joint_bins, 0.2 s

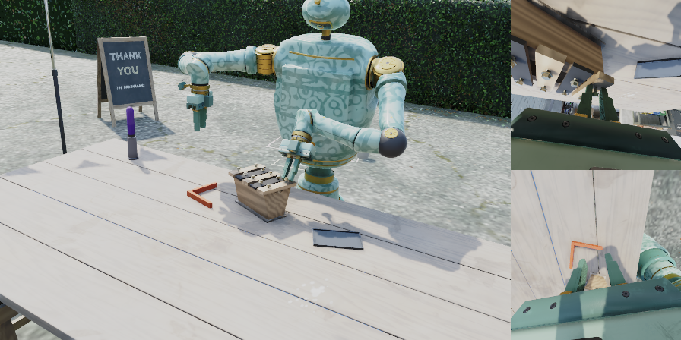R joints 84 66 -74 119 127 -118 -8, 418 -309 236, 0 0 -100, -99 -17 0, 34. L joints 64 25 -89 125 63 -127 136, 435 67 138, 64 4 -76, -1 100 5, 14. Torso joints 324. Base. Camera 1628 649 692, -80 -47 -38, -52 85 4

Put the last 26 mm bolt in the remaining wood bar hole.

128 128 128 128 128 128 128 78 128 128 128 128 128 127 129 64 128 128 128 128
